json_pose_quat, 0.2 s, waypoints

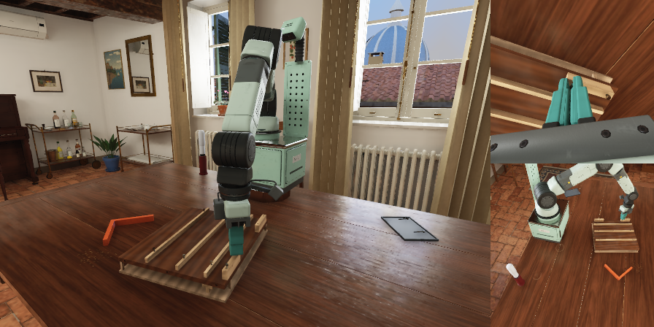R 508 215 79, 0 0 -100, 71 70 0, 6. Camera 928 534 406, -80 -55 -24, -57 82 -1
{"arm": {"position": [0.508, 0.215, 0.079], "rotation": [0.001, -0.388, -0.922, 0.002], "gripper": 0.006}}

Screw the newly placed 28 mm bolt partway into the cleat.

{"arm": {"position": [0.507, 0.216, 0.079], "rotation": [0.001, -0.561, -0.828, 0.002], "gripper": 0.000}}
